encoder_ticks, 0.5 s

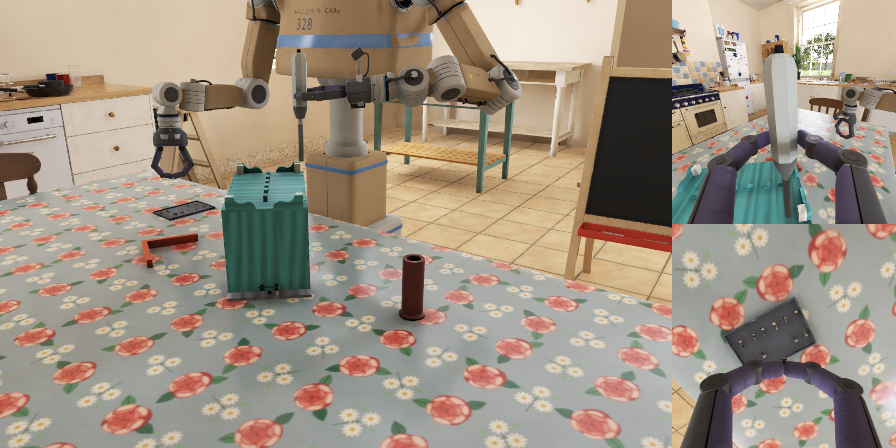R joints 12 0 6 89 9 -97 20, 392 -315 96, 7 3 -100, 83 -56 4, 0, tips 0 -7 129, 0 6 130. L joints -12 35 7 121 -44 9 130, 386 188 361, 61 -79 -6, -79 -61 2, 23, tips 0 20 145, 0 -19 146. Torso joints 636. Base. Camera 1268 1015 494, -72 -61 -33, -64 77 -1
2184,2051,2111,3057,2155,945,2272,0,0,-7,129,0,6,130,1912,2446,2132,3427,1546,2155,3526,23,0,20,145,0,-19,146,636,0,0,2048

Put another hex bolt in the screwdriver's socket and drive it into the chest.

2159,2014,2026,3308,2181,833,2354,0,0,-3,127,0,-2,125,1994,2374,2109,3456,1577,2017,3692,8,0,-6,132,0,20,124,636,0,0,2048
